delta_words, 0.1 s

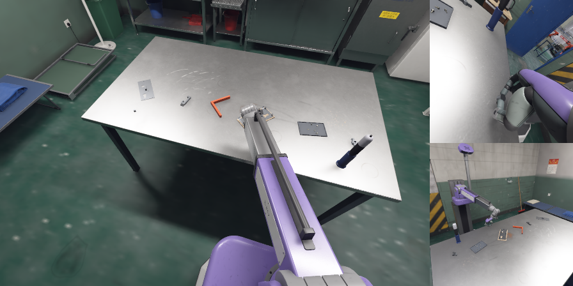R 247 866 568, -1 100 -1, 75 0 -66, 0, tips 18 35 104, 19 59 104, 7 32 70, -8 29 64, -17 31 56. Base. Head 17 55. Camera 894, 0 82 57, 100 0 0

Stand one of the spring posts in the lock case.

R right 1 up 1 near 1 open 1t500502497i501495497m500499501r500500498l500500501 B502503500
